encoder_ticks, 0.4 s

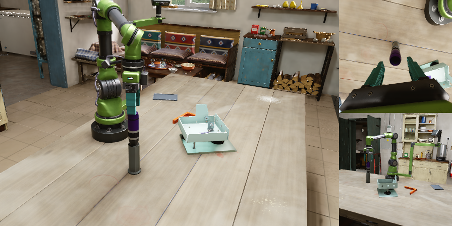R joints 33 -5 -5 111 -27 89 -85, 238 -193 1013, 0 -1 -100, -37 93 -1, 62. Camera 668 -895 1361, -36 84 -41, 91 41 4
2425,1987,1987,3307,1744,3058,1078,62

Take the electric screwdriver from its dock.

2424,1997,1985,3343,1767,2999,1099,55
